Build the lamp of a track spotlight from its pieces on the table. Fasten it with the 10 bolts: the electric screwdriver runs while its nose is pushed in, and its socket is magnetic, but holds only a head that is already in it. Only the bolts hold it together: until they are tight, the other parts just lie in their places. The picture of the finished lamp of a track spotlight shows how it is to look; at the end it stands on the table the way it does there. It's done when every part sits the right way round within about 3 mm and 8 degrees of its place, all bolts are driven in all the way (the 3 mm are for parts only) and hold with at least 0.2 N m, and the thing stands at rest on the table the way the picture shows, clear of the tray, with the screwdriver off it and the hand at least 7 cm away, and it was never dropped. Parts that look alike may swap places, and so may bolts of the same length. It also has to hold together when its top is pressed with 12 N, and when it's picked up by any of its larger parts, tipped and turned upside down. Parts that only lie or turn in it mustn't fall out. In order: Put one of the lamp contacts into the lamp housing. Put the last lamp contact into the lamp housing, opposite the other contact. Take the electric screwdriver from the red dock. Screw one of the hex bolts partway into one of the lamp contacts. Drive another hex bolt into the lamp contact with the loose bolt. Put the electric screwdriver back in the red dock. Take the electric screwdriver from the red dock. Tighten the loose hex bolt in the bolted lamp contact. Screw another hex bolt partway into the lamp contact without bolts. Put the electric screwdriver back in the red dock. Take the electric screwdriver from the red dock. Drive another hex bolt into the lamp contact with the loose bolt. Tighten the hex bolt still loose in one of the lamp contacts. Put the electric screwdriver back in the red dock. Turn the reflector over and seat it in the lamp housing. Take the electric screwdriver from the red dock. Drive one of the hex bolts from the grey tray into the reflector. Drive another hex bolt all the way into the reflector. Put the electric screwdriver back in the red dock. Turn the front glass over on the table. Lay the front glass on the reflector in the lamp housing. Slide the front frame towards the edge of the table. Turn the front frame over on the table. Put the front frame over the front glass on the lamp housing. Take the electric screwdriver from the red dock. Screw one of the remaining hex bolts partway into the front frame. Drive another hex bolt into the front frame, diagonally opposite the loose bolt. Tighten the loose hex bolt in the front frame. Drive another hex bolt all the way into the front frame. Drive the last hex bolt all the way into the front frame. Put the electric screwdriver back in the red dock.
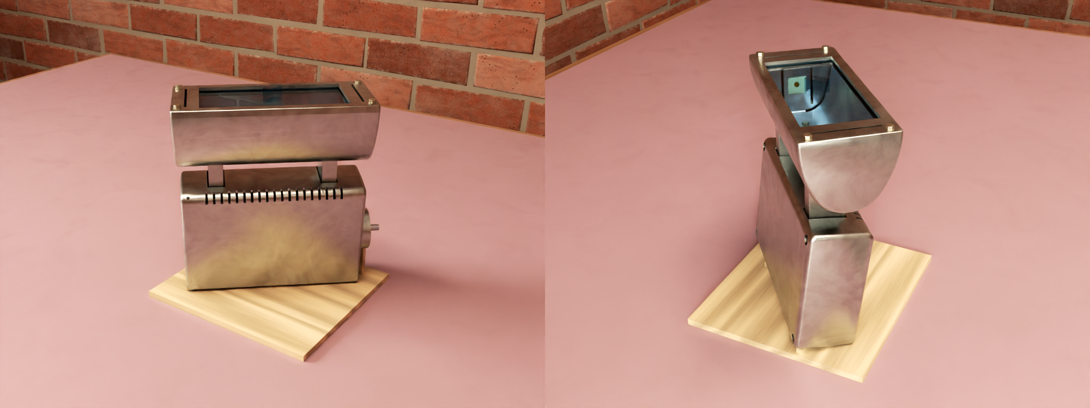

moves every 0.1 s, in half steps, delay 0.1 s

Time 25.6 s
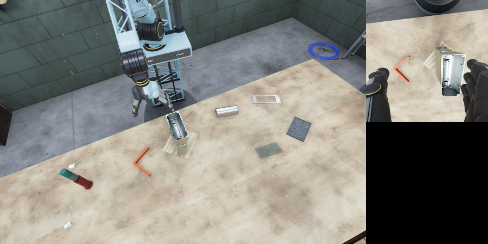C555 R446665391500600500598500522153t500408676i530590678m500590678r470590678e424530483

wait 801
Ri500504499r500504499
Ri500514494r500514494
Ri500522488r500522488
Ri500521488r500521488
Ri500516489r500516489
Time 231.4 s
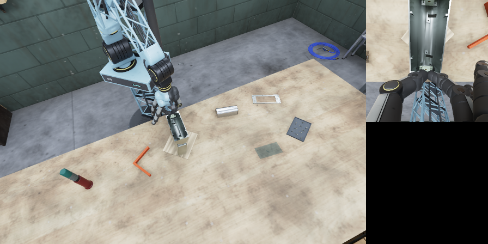C555 R466683398500600500405500469000t500490676i530605672m500509678r470595676e415526454

hold
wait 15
R500504500
R500508500
R500512500
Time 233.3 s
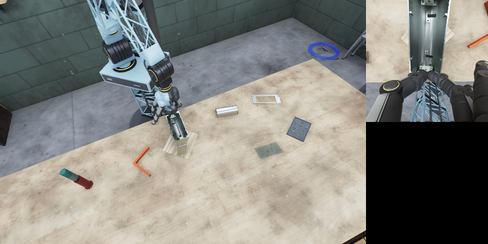C555 R466684398500600500405500469000t500490676i530605672m500509678r470595676e416526453

R499514499501498499500
R499516499
R500514500
R500510500
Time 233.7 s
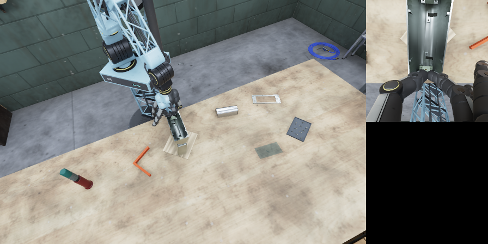C555 R466687398500600501405501469000t500490676i530605672m500509678r470595676e417527450

R500506500
hold
hold
hold
hold
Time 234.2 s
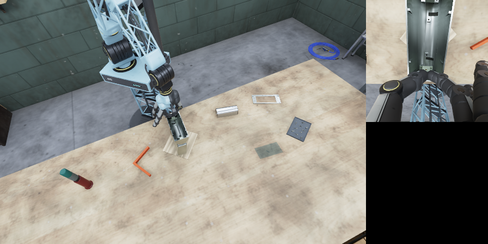C555 R466688398501600501405501469000t500490676i530605672m500509678r470595676e417528450

hold
hold
hold
hold
hold
hold
hold
hold
hold
hold
R501500501
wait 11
Ri500503498
Rt500520489i500505496m500469482r500504498
Rt500508495i500513491m500485492r500516491
Rt500497499i500512491m500500499r500522487
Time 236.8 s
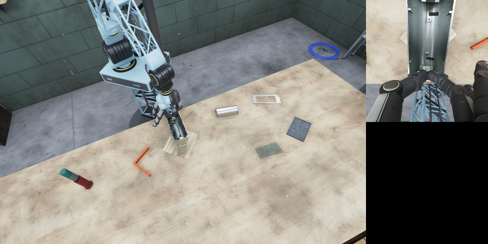C555 R466688398501600501405501469000t500490676i530606672m500509678r470596675e417528450

Rt500494500i500519485m500504500
Ri500513489r500515489
Rr500511491
hold
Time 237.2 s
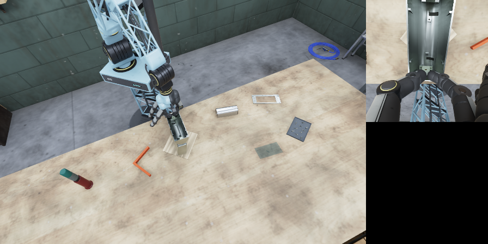C555 R466688398501600501405501469003t500485676i530622659m500512678r470619662e417528450

Rr500504497
hold
hold
hold
